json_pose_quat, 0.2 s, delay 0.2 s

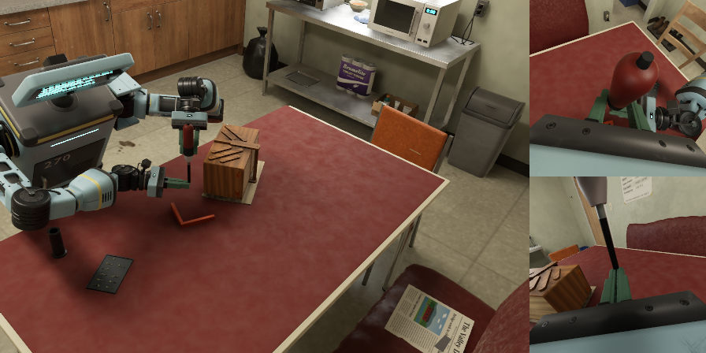R 515 191 223, 68 73 -10, 73 -68 0, 1. L 522 198 360, 51 -49 -71, -69 -73 0, 33. Base. Camera 1482 -586 1174, -51 63 -59, 73 68 8
{"right": {"position": [0.515, 0.191, 0.223], "rotation": [0.266, -0.680, -0.298, -0.614], "gripper": 0.001}, "left": {"position": [0.522, 0.198, 0.360], "rotation": [0.142, 0.858, -0.342, 0.356], "gripper": 0.033}, "base": [0.000, 0.000, 0.000]}

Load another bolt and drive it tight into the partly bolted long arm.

{"right": {"position": [0.515, 0.191, 0.222], "gripper": 0.011}, "left": {"position": [0.521, 0.198, 0.362], "rotation": [0.143, 0.858, -0.341, 0.356], "gripper": 0.023}}
